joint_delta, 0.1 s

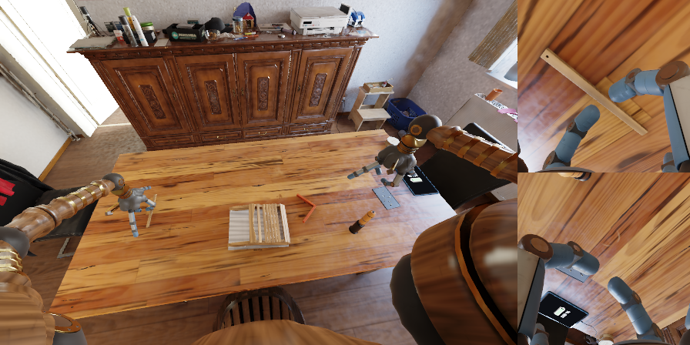R joints 91 85 -101 104 82 -81 19, 517 -630 318, 0 0 -100, 100 -9 0, 22, tips 0 -21 163, 146 0 158, 0 21 163, -144 0 160. L joints 62 68 -115 63 79 -59 -81, 662 564 40, 0 0 -100, 1 100 0, 23, tips 0 22 162, 145 0 158, 0 -21 162, -145 0 158. Torso joints 509. Base. Camera 110 -11 987, 61 -9 -79, -14 -99 0

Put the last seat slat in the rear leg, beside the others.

R500500500500500500500501t500500500i500500500m500500500r496500497 L482488504479497505500494t500497499i492500506m500503498r508500506 B500500500
